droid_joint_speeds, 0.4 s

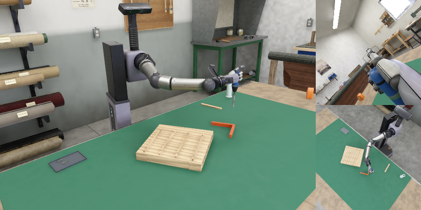R joints 125 108 63 63 0 -36 -7, 418 -655 310, 86 49 15, 49 -87 5, 0, tips 57 79 66, 18 37 76, 4 31 71, -9 35 71. Torso joints 702. Base. Camera -516 -1689 654, 37 86 -37, 91 -41 -4

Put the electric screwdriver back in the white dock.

[0.00, 0.00, 0.01, 0.00, 0.00, 0.00, 0.00, 0.99, 0.000, 0.000, 0.000, 0.000, 0.000, 0.000, 0.000, 0.000, 0.000, 0.000, 0.000, 0.000, 0.000, 0.286, 0.103, 0.004]
